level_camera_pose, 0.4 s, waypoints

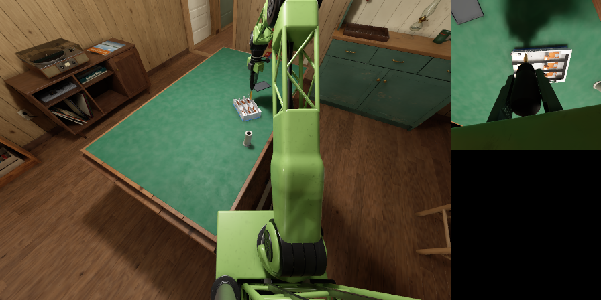R 184 588 991, 1 100 0, 51 0 -86, 37. Base. Head 0 54. Camera 773, 0 81 59, 100 0 0
R546647498501600500551500414037 B500500500 E500500

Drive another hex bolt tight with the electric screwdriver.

R540644496501600500551500414000
